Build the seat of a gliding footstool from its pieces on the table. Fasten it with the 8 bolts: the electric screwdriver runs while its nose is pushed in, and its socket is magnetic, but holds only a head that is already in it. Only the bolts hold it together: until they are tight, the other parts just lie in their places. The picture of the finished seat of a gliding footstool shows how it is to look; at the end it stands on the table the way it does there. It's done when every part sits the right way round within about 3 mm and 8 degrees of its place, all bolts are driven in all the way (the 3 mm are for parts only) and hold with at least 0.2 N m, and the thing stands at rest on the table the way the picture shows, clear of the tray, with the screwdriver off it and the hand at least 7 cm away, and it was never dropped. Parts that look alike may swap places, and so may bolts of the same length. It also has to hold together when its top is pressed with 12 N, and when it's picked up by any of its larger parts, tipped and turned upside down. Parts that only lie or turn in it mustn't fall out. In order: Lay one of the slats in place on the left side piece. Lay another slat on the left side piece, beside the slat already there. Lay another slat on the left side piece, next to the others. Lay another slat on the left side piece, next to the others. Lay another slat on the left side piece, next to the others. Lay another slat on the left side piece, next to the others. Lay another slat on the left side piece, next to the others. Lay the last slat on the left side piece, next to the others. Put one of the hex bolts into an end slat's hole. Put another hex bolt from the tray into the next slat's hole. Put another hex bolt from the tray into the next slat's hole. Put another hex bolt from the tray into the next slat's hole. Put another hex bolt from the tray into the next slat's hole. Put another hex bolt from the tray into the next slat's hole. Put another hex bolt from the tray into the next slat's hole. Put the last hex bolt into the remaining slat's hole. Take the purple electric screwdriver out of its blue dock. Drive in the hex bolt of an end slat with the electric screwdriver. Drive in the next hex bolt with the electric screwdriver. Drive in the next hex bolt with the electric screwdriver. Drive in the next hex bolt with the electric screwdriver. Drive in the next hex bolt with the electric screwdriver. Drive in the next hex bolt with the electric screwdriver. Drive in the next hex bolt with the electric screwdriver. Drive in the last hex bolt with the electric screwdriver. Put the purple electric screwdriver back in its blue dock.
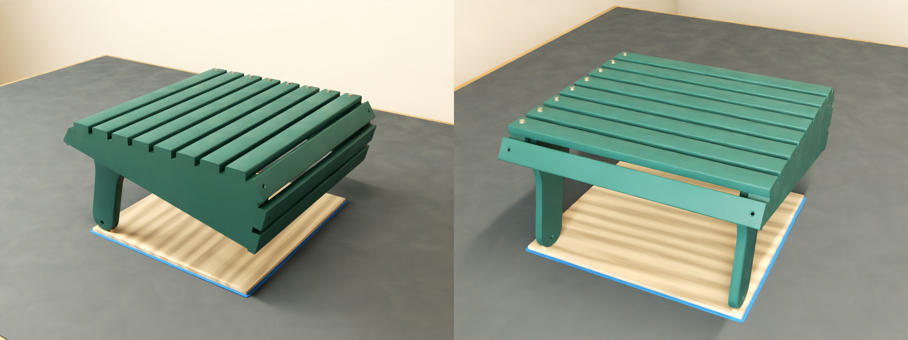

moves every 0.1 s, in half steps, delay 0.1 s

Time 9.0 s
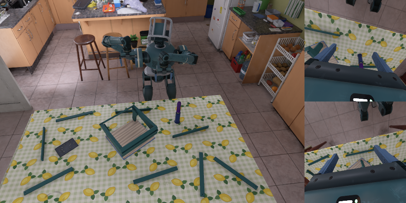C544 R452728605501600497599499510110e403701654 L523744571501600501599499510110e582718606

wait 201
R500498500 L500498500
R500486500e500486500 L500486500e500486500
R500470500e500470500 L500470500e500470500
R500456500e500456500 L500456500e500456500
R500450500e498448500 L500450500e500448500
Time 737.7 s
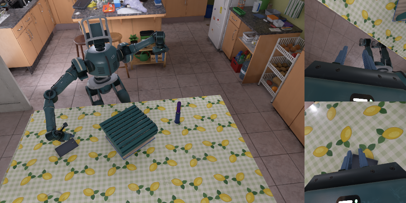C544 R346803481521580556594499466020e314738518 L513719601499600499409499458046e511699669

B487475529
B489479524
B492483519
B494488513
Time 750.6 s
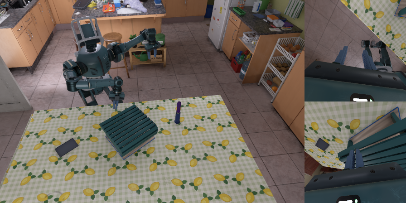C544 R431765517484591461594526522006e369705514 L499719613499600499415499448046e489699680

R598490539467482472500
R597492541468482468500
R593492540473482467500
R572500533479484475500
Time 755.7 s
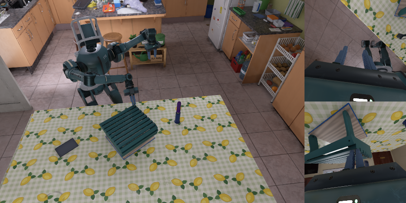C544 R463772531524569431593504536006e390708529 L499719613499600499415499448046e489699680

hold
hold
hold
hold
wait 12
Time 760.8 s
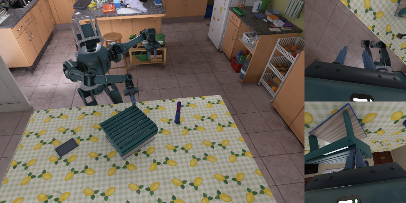C544 R463772531524569431593504536006e390708529 L499719613499600499415499448046e489699680

hold
hold
hold
hold
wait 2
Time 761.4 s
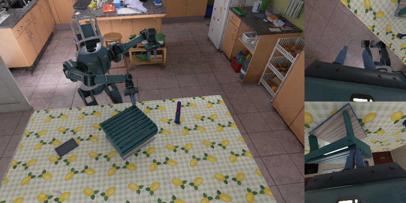C544 R463772531524569431593504536006e390708529 L499719613499600499415499448046e489699680

hold
hold
hold
hold
hold
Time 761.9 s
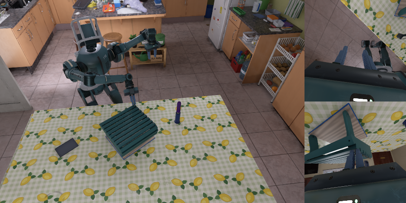C544 R463772531524569431593504536006e390708529 L499719613499600499415499448046e489699680

hold
hold
hold
hold
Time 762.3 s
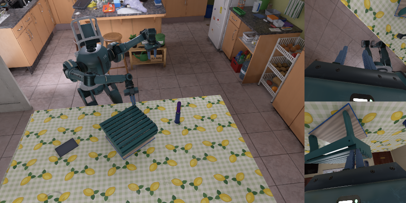C544 R463772531524569431593504536006e390708529 L499719613499600499415499448046e489699680

hold
hold
hold
hold
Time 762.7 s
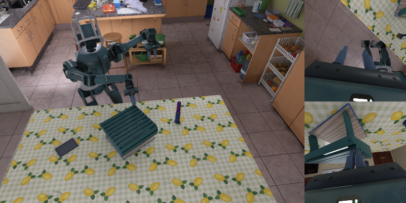C544 R463772531524569431593504536006e390708529 L499719613499600499415499448046e489699680

hold
hold
hold
hold
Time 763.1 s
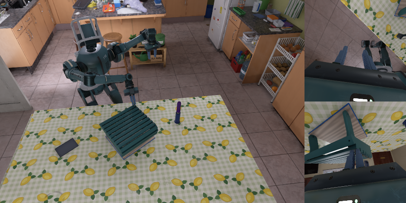C544 R463772531524569431593504536006e390708529 L499719613499600499415499448046e489699680

hold
hold
hold
hold
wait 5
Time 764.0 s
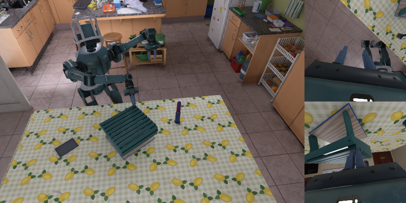C544 R463772531524569431593504536006e390708529 L499719613499600499415499448046e489699680

hold
hold
hold
hold
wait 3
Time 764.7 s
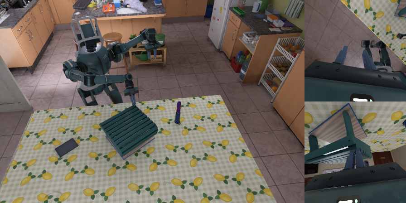C544 R463772531524569431593504536006e390708529 L499719613499600499415499448046e489699680

hold
hold
hold
hold
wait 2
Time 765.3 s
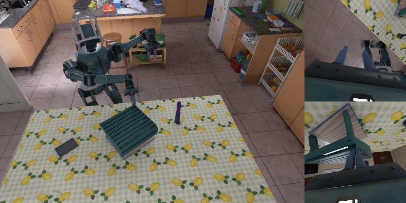C544 R463772531524569431593504536006e390708529 L499719613499600499415499448046e489699680

hold
hold
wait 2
R500504500502500500515
R500504500502500500508
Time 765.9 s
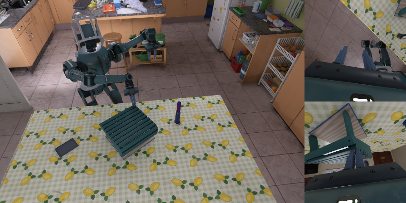C544 R463772531524569431593504536006e390708529 L499719613499600499415499448046e489699680

hold
hold
L500500500500500500510
R496492507 L505504497500494502500
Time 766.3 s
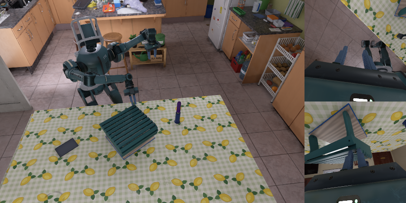C544 R463772531524569432593504536014e390708529 L499719613499600499415499448046e489699680

R492476517 L513510497497484505500e497496503
R472462508500510500500 L524520493496470509500e495492505
R445460489502526499500 L531524489495458513500
R424462472505538497500 L537530484494452515500
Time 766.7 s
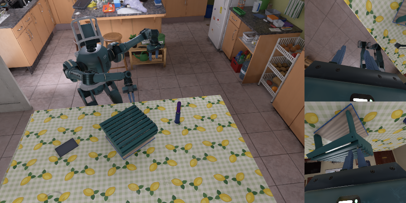C544 R459766533520569431595504531014e389705529 L503722612495600496425493435056e488699681

R412466465507544496500 L541534483496448516500
R404464461510548494500e444472467 L543534483496444516500
R402460461510548492500e436456473 L543534483496444516500
R398462460512548493500e425448477 L542534487498446516500
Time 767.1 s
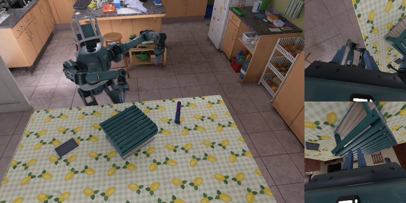C544 R440758525500573432600498499014e379700522 L512729608485598489458483411056e490701679

R397466458514548491500e411450477 L542534487500444516500
R399468458517546488500 L542532485501444515500
R404466463520544486500 L543532483501446513500
R405466466522542487500e395494474 L545530484501446513500
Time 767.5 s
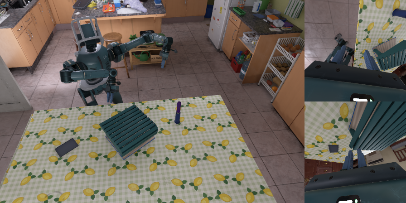C544 R419750516486581444593492465014e360690517 L522736605480596481501481402056e492703676

R405466468522540487500 L545530484503444515500
R405468468522538485500 L544530486503444515500
R405470468524536483500 L545530484503444513500
R405470466527534482500 L544532486505444513500
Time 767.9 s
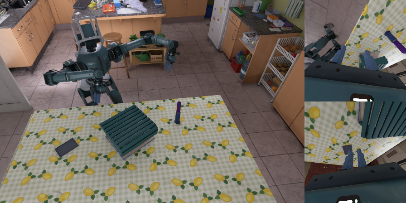C544 R399743508482591463578490438014e336691512 L533743602478594474544486411056e493705671

R409470467529532480500 L546534488505444513500
R415468468529528480500 L543534489504448511500
R421466469527524480500e414532517 L539532491504452509500
R436472475522518485500 L533524491504462509500
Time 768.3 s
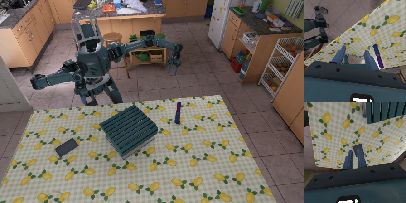C544 R379735501492599487560495420014e311700512 L543750600481593469576494436056e495707665

R457480482517512490500 L524514495503474507500
R478490489510506494500 L513508497501486502500
L504504499500494500500
hold
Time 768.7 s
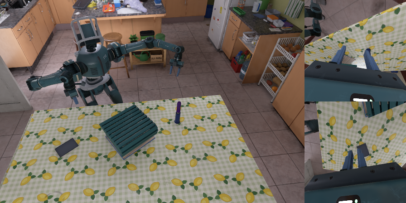C544 R371731497499600498554499416014e301704515 L547753599482593467587499450056e496709661

L500500500
hold
hold
hold
B502501496
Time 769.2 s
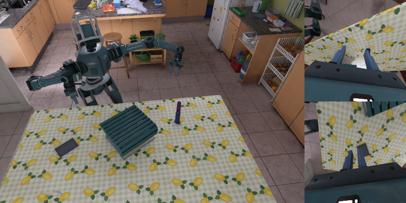C544 R371731497499600498554499416014e301704515 L547753599483593467587499450056e496709661

B506506485
R500500500 B512512469
B519517454
B524521443
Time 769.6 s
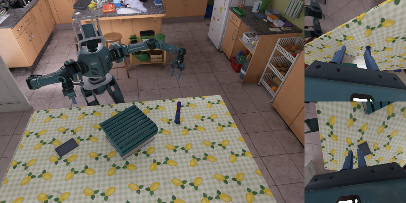C544 R367731497499600498548499412014e299704518 L549753587481593468583499445056e501709655

R500502498 B527524435
B528524432
B528524433
B525522439
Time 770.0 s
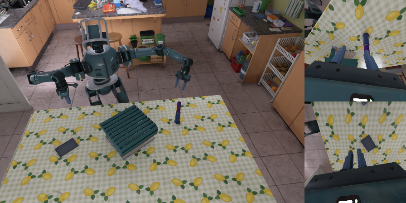C544 R357731497498600498530499405014e294704531 L554754550474593473571499429056e518709627

B521519449
B516514462
B509508477
B503502491
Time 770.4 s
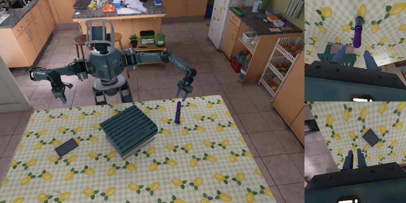C544 R350731499498600499516499401014e293704542 L552754523471593477560499420056e529709602

hold
hold
hold
hold
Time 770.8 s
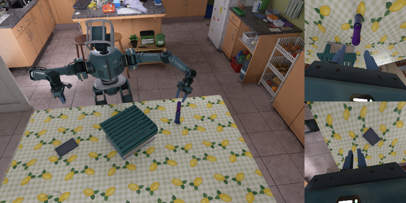C544 R349731499498600499515499401014e292704543 L551753522471593477559499420056e529709599

hold
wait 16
L498504500500500500494
L495518497
L491534496
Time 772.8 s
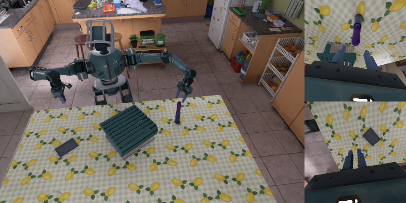C544 R349731499498600499515499401014e292704543 L551754521471593477559499420053e529709599

L490546500
L491550502
L496550501
L498550501
